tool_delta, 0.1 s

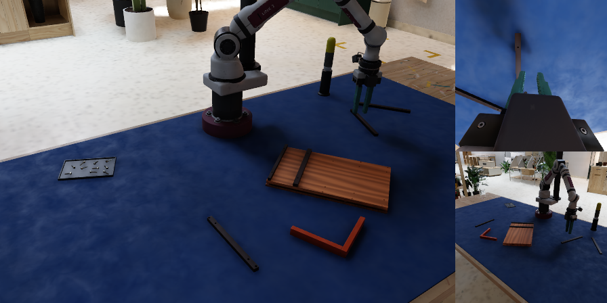R 451 590 1224, -1 100 -1, -99 -1 -13, 24. Camera 653, 0 53 85, 100 -1 0

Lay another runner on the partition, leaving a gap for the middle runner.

R484474509501499497500
